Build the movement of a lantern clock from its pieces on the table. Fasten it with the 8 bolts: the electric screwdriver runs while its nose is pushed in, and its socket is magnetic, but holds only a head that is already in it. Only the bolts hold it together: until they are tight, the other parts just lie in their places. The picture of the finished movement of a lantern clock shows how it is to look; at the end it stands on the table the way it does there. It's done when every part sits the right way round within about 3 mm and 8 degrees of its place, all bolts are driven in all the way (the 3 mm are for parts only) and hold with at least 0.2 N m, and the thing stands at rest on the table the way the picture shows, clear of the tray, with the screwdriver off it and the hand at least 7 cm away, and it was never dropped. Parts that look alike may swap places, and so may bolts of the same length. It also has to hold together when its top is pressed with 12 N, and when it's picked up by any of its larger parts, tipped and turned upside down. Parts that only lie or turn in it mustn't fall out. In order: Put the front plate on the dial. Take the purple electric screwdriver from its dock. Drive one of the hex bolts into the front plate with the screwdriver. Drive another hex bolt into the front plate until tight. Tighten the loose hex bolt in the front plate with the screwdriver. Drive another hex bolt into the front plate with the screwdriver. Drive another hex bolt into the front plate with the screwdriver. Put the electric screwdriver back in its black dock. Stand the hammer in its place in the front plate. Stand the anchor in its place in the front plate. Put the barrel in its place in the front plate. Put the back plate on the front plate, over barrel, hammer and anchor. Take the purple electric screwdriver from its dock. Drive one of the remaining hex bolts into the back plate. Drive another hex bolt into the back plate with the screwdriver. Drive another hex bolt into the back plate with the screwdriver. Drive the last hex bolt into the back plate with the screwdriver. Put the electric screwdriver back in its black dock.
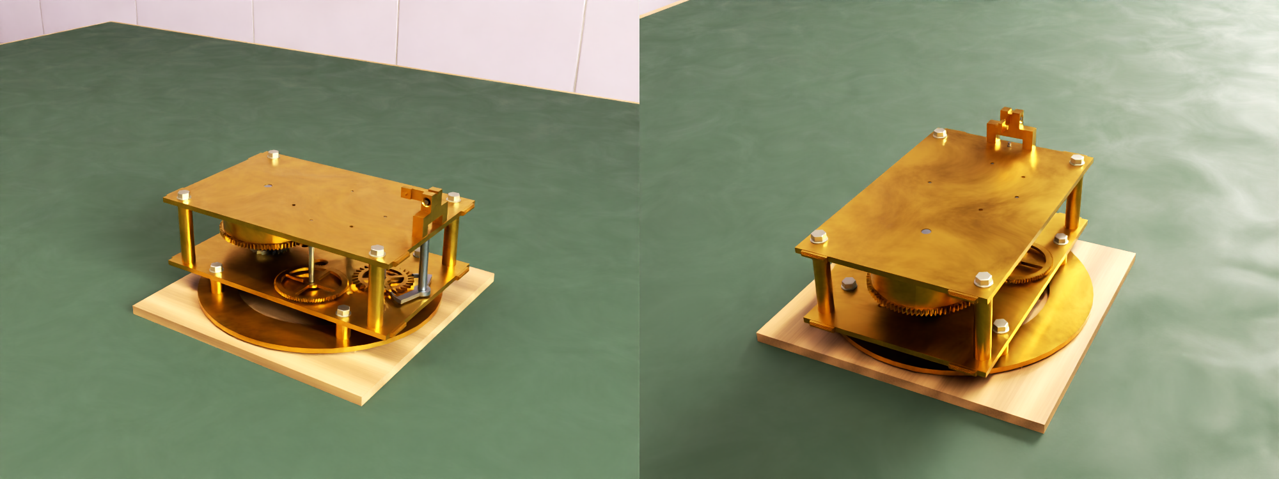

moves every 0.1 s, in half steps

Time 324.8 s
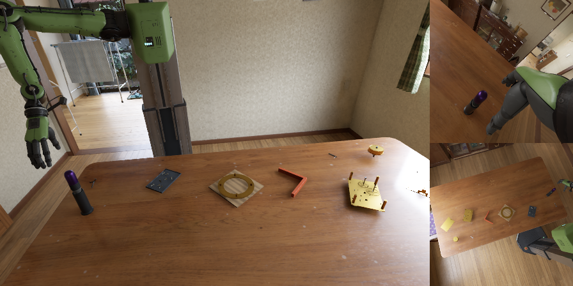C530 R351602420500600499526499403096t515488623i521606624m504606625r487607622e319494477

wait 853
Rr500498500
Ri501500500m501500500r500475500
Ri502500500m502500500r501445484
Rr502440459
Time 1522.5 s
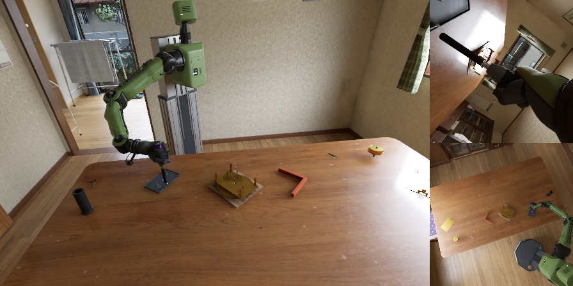C530 R445625433559505419581504559000t535566601i520537568m505536568r490533562e373589520

hold
hold
Rm500507491
Rr499511492
hold
Rr500511492
Rm501507491
hold
Rt499503498
hold
hold
hold
hold
Rt499503499r499510492
hold
Rm500507491
hold
hold
hold
hold
Rt499504497
Rm499507491
hold
hold
hold
hold
hold
hold
Rm500507490
hold
hold
Rm501507491
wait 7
Rm500507491
hold
hold
hold
hold
Rt498504498r499510491
Rm499507491
hold
hold
hold
hold
hold
Rm500507491r499510492
Ri502508487
hold
hold
Rm501507491
hold
Rt499505497
Ri501508487
hold
hold
hold
Rm500507491
hold
hold
hold
Rt499504497
hold
Rm499507491
hold
hold
hold
hold
hold
Rm500507491
hold
Rt498503498
hold
hold
Rm501507491
hold
R500498502500500502500
R501498504497500503500
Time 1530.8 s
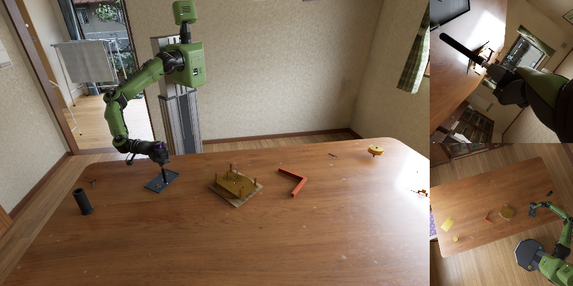C530 R445625433559505419581504559000t535565602i520537568m506536568r491533562e373588520

R504496507493498504500
R509496510489494507500
R512496514484492510500
R517494518479490514500
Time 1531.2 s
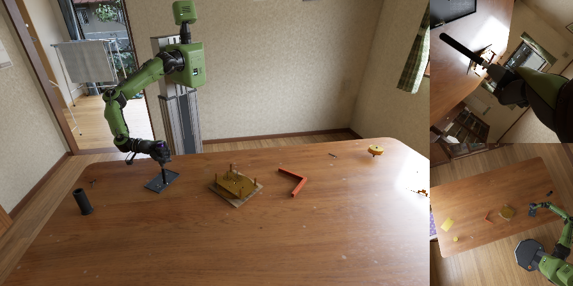C530 R446624435562500422578515561000t535565602i520537568m506536568r491533562e373587520

R521496524475490517500m500507491r499511493
R522498528473488517500
R520502530471488518500
R518506530471488518500
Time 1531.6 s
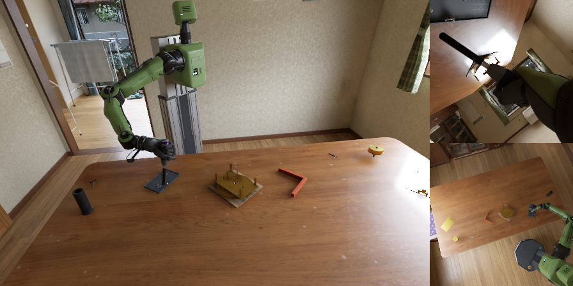C530 R451624441569492428569536562000t535565602i520538568m506536568r491534562e371584519

R519510532471488518500r499510492
R520512536471488516500m499507490
R521516540471488516500
R519520543471490516500
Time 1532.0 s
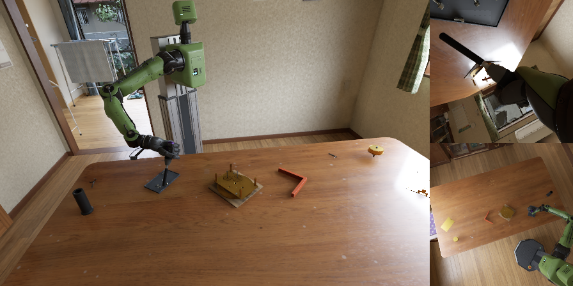C530 R456627449576485436559557557000t535565602i520538568m505536568r491534562e370582520

R517522543469490516500
R516524545469488516500
R514528548469488516500t499504498
R513530550469490516500m500507490
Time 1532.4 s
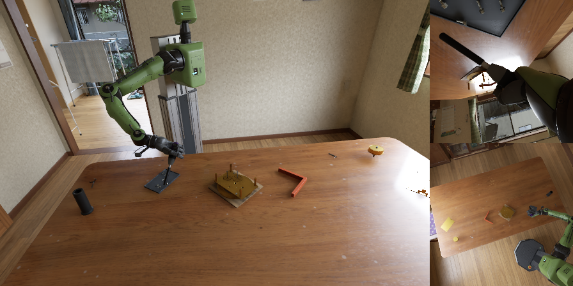C530 R459632459582480446548575546000t535565602i520538568m505536568r491534562e369581522

R513532557469490516500
R512534561471490516500r499510491
R510534563471490518500
R509530560473492517500
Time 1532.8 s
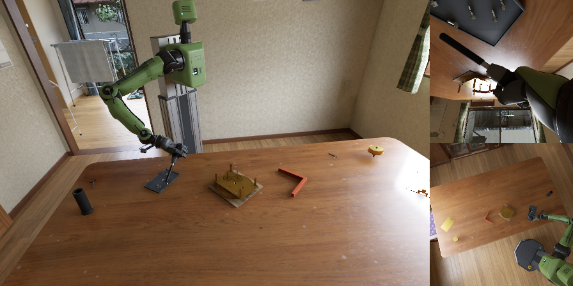C530 R462639472588479456536588531000t535565602i520538568m505536568r491533562e366584526

R507526552477494514500m501507491
R505520544482494511500
R503516534486494510500
R502510522492496508500
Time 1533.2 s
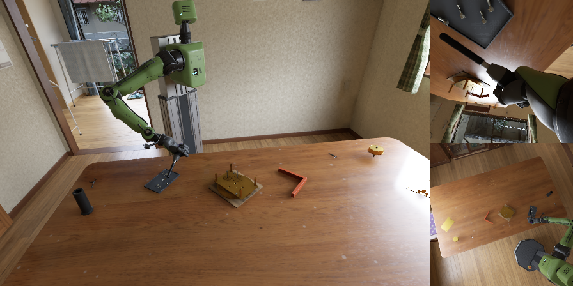C530 R462643481590480462529593520000t535565602i520538568m506536568r491533562e364586530

R501504512495498505500
hold
R502498501499500502500
R502500500m500507491
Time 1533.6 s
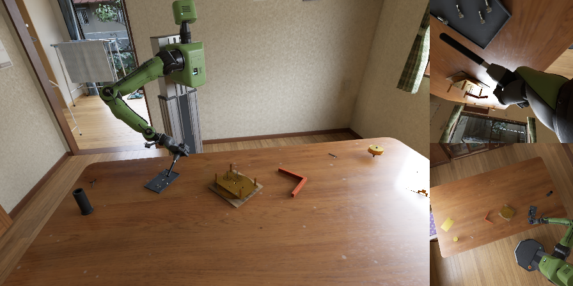C530 R463643482591481463528594519000t535565602i520538568m506536568r491533562e364586530

hold
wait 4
R502502500
R502512500i501508487r500511492
R500522500e500526500
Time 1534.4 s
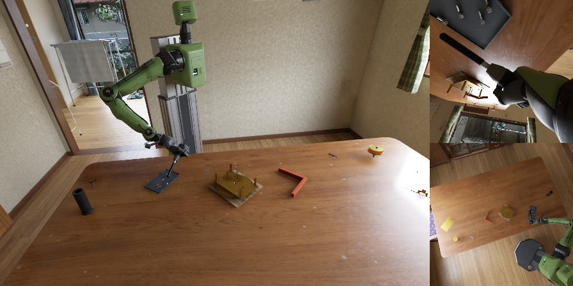C530 R463644482591481463528594519000t535565602i520538568m506536568r491533562e364587530

R500524500
R502514500m499507491
hold
hold
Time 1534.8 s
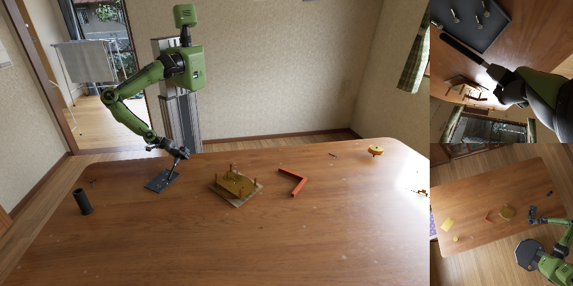C530 R463648482591481463528594519000t535565602i520538568m505536568r491533562e364590530

R500498502r499510492
hold
Rm500507491
hold
hold
hold
Rr499510492
hold
hold
Rm501507491
hold
hold
hold
hold
hold
hold
Rm500507491
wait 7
Rm499507491
Rr498510492
hold
hold
Rr499510492
hold
Rm500507491
hold
Rm501507491
Rr500510492
hold
hold
hold
hold
hold
hold
Ri502508487
hold
hold
hold
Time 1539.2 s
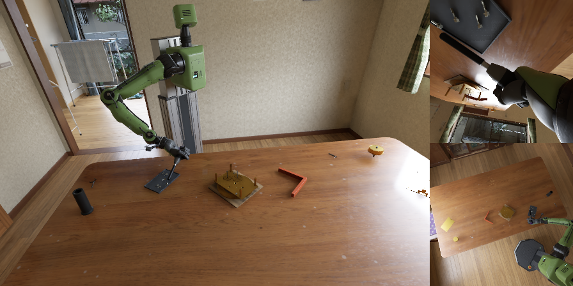C530 R463647482591481463528594519000t535565602i520538568m505536568r491533562e364590530

Ri501508487
hold
Rm499507490
hold
Rr499510492
hold
hold
hold
Rm500507491
hold
hold
hold
hold
hold
Rm501507491
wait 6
Rm500507491r498510491
hold
hold
hold
Rr499510492
hold
hold
Ri501508487m499507491
hold
hold
Rt499503497r500510492
hold
Rm500507491
hold
hold
hold
Rm501507491
Rt499503499
hold
hold
hold
hold
hold
Rm500507491
Rt498503498
Rr499510492
hold
hold
hold
hold
Rm499507491
hold
hold
hold
hold
Rm500507491
hold
hold
hold
hold
Rt499503499m501507491
hold
hold
Rt499504498
R500500500500502498500
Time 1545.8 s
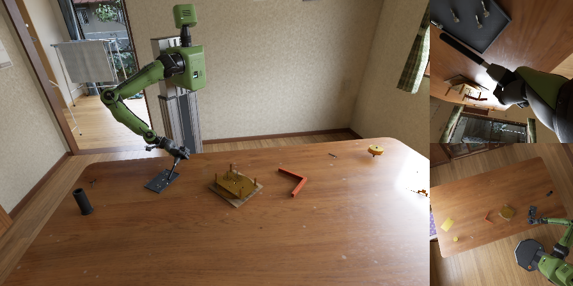C530 R463647482591481463528594519000t535565603i520538568m506536568r491533562e364590530

R498500500499502494500
R496502499495504489500t499504497
R491506498494508483500
R491510498495510479500m500507491
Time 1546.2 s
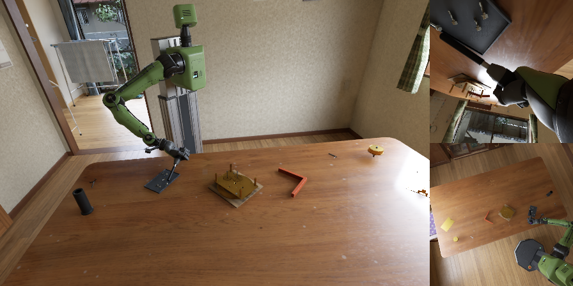C530 R461648482588472461536592516000t535565602i520538568m506536568r491533562e364597536

R494508500495508479500
R497504497494506483500r498510492
R500500494
R500498492
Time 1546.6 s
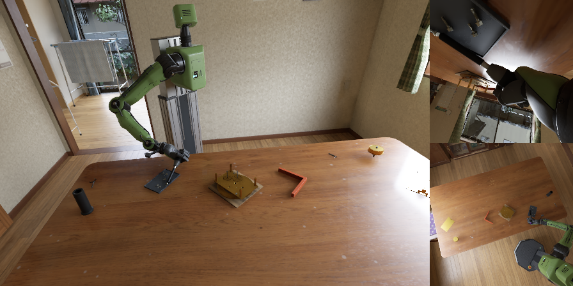C530 R460648481582460459548587510000t535565602i520538568m506536568r490533562e366606542

R498498490502500500500
R496498491
R493500489r499510492
R493500489
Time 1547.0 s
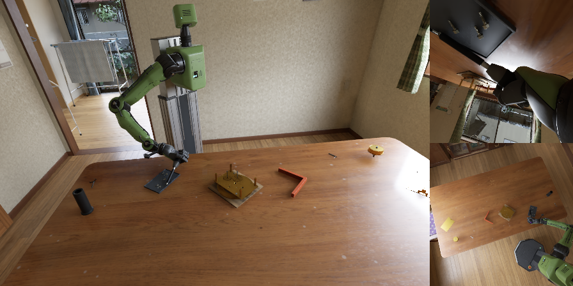C530 R459648479582460458548587510000t535565602i520537568m506536568r490533562e366605541

R495500487502500501500r500510492
R495500487
R493500487m499507491
R493500489
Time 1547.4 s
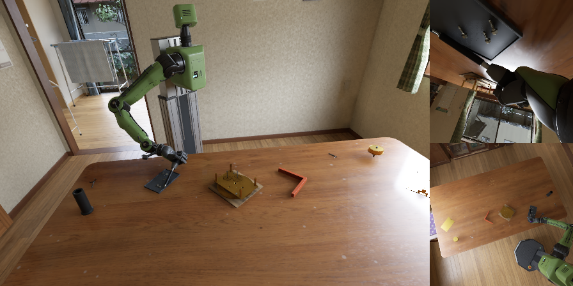C530 R458648476582461458547587511000t535565602i520537568m505536568r491533562e366604540

R493498489
R493498489i502508487
R493498487
R495498487m500507491
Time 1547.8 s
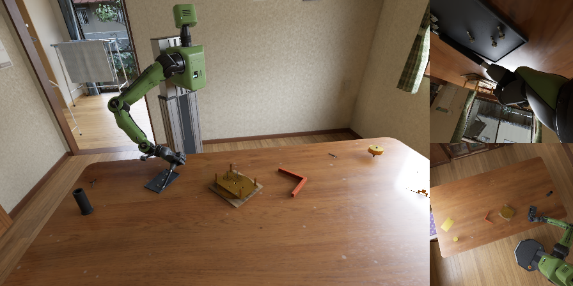C530 R456648474582461458547587511000t535565602i520537568m505536568r491533562e366604538

R495498489500500498500
R494500491
R494500491
R496498491502500500500i501508487m501507491
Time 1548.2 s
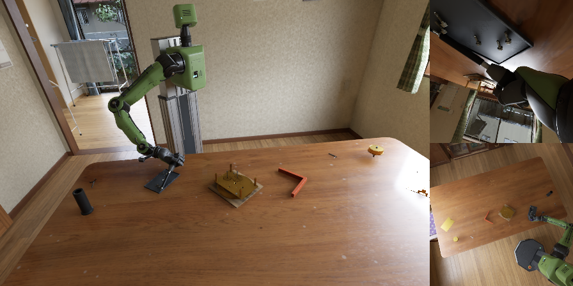C530 R455648472582460458548587510000t535565602i520538568m505536568r491533562e367604538

R498498492501502498500
R498500492
R497500495
R496498493500500500500
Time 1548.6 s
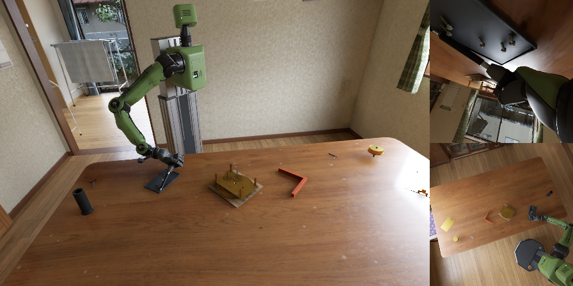C530 R454648470581459458549586510000t535565602i520538568m506536568r491533562e367605538

R496498493500500498500
R497498495
R497500497
R497500495m500507491
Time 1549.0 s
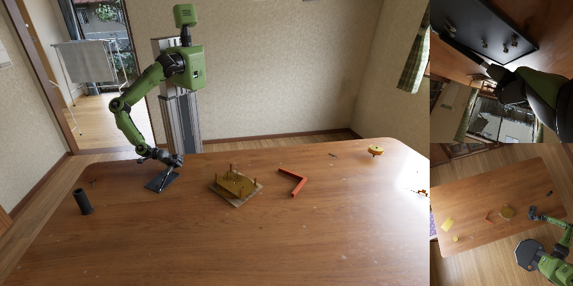C530 R453648469580458458550586509000t535565602i520538568m506536568r491533562e368605538

R499500494500500500500
Rt498504497
hold
R498500499500498500500
hold
Rm499507490
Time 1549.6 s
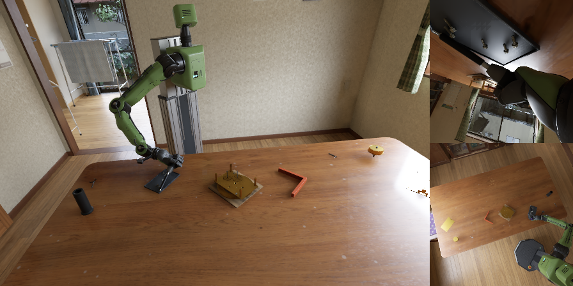C530 R454648469580457457551586509000t535566601i520537568m505536568r491533562e368605538

hold
hold
Rt499503498
hold
Rm500507491
hold
Rm501507491
hold
hold
hold
Rt499503499
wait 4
Rr499510492
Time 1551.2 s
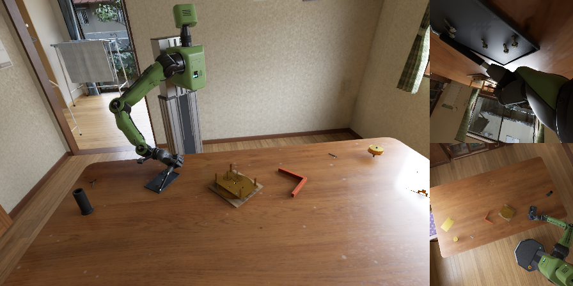C530 R454648469580457457551586509000t535565602i520537568m506536568r491533562e368606538

Rt499504497
hold
hold
hold
hold
hold
Rm500507491
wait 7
Rt498504498
hold
hold
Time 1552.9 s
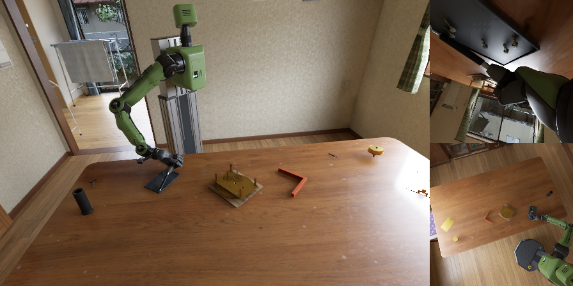C530 R454648469580457457551586509000t535565602i520537568m505536568r491533562e368606538

hold
hold
hold
hold
hold
hold
Rt499505497
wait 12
R497498497
R496498493499500496500t499504497r499510491
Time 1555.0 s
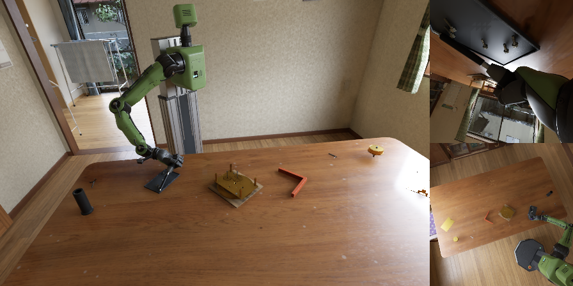C530 R454648469580457457551586509000t535565602i520538568m505536568r491533562e368605538

R496498491498500492500
hold
R495500495
hold
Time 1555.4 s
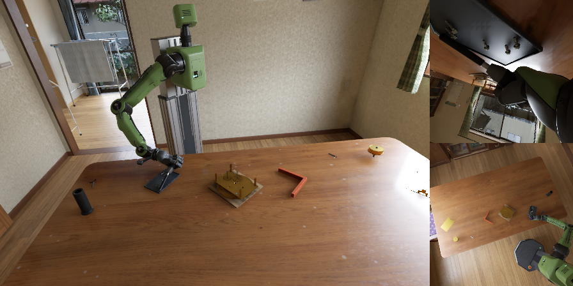C530 R453648468578455456553584507000t535565602i520537568m505536568r490533562e369608539

R498498499
R500500506501496504500
R501500512501494506500
hold
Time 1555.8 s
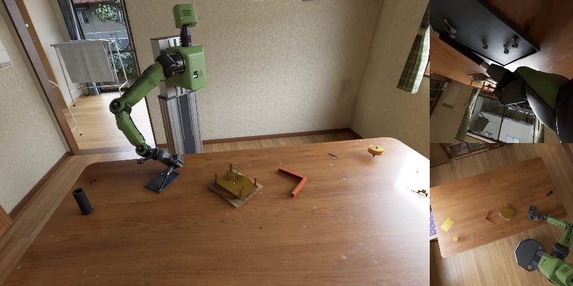C530 R453648469580457458551586508000t535565602i520537568m505536568r490533562e368606538

R501498504502498500500
R500496498r500510492
R499496494501500498500
hold
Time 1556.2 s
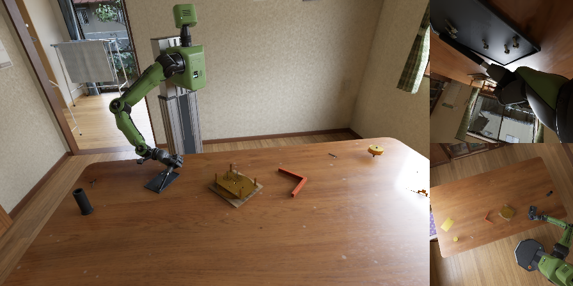C530 R453648468579456457552585509000t535565602i520537568m506536568r491533562e368606538

hold
hold
Rm499507490
hold
hold
hold
hold
Rm500507491r499510491
Rt498504498
hold
hold
Rm501507491
Rt499504498
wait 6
Rt499504497
hold
Rm500507491
hold
hold
hold
hold
hold
Rt498504497
hold
hold
hold
Rt499504498m499507491
hold
hold
hold
hold
Rm500507491
hold
hold
hold
Ri502508488m501507491
Rr499510492
hold
hold
hold
hold
Ri501508488
hold
hold
hold
hold
Rm500507490
hold
hold
hold
Rr499510491
hold
hold
Rm499507491
hold
hold
hold
R499498502500498502500
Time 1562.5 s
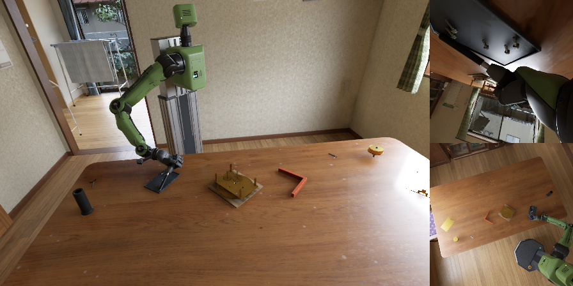C530 R453648468579456457552585509000t535565602i520537568m505536568r490533562e368606538

R499498504501496506500m500507491
R500498508504494509500
R503496512506492515500
R507494513506490523500
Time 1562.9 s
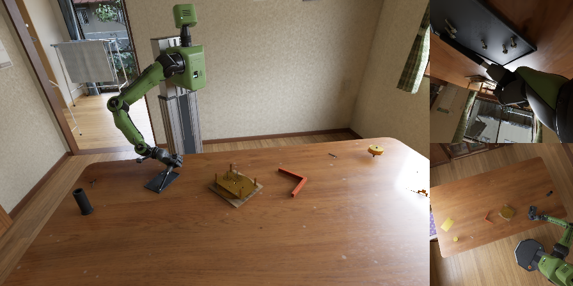C530 R453648470583463459546588512000t535565602i520538568m505536568r491533562e366601536

R507496511507490529500m501507491
R506500509508490531500
R504502507508490533500
R506502507508490533500
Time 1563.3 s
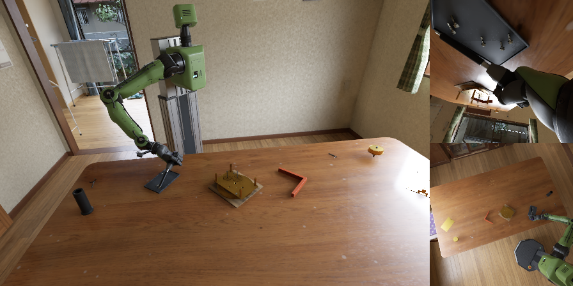C530 R455649472592484463525595520000t535565602i520538568m506536568r491533562e365586526

R508504506508490533500
R508508506507492533500
R511508503502498531500
R515504502496504526500
